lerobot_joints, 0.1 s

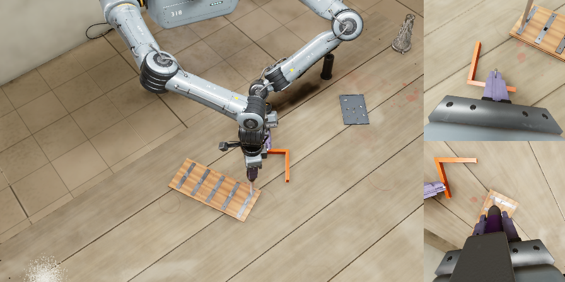R joints 86 -5 -112 58 -69 8 75, 534 28 172, 0 0 -100, 99 -17 0, 34. L joints 57 42 -119 113 3 -65 -95, 394 137 65, 60 -5 -80, -35 -91 -21, 2. Torso joints 668. Base. Camera 1356 -250 1563, -57 11 -81, 28 96 -7
{"right_j1.pos": 85.6, "right_j2.pos": -5.0, "right_j3.pos": -111.9, "right_j4.pos": 57.6, "right_j5.pos": -69.5, "right_j6.pos": 7.7, "right_j7.pos": 74.7, "right_grip.pos": 36, "left_j1.pos": 57.1, "left_j2.pos": 41.6, "left_j3.pos": -119.0, "left_j4.pos": 113.5, "left_j5.pos": 2.6, "left_j6.pos": -65.4, "left_j7.pos": -95.0, "left_grip.pos": 2, "t1.pos": 667.8, "forward.pos": 0.0, "left.pos": 0.0, "turn_left.pos": 0.0}

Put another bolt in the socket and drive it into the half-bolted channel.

{"right_j1.pos": 85.5, "right_j2.pos": -4.7, "right_j3.pos": -111.7, "right_j4.pos": 58.1, "right_j5.pos": -69.4, "right_j6.pos": 7.5, "right_j7.pos": 74.8, "right_grip.pos": 0, "left_j1.pos": 58.2, "left_j2.pos": 32.4, "left_j3.pos": -123.6, "left_j4.pos": 108.5, "left_j5.pos": 14.6, "left_j6.pos": -68.4, "left_j7.pos": -94.6, "left_grip.pos": 0, "t1.pos": 667.8, "forward.pos": -0.1, "left.pos": 0.2, "turn_left.pos": 0.0}
